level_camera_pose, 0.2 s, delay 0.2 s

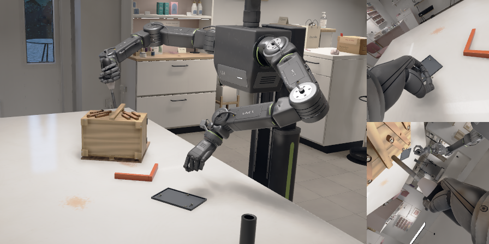R -288 318 1745, -46 22 -86, 88 -2 -47, 0, tips 13 39 102, 17 47 104, 5 28 97, -11 39 103, -24 40 92. L 50 560 1463, -17 97 15, 66 0 75, 0, tips 16 -34 90, 17 -45 91, 5 -38 53, -9 -36 47, -18 -35 43. Base. Camera 622, 1 26 97, 100 -4 0
R428579686454522414588498453000t500500500i500500500m500500500r500500500l500500500 L513640616483597515566500575000t500500500i500500500m500500500r500500500l500500500 B500500500

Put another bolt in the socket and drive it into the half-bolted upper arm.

R444581666450533420575470440000t497512495i500491497m500498499l501498499 L505633612483597515567500575000t501495497i500504498
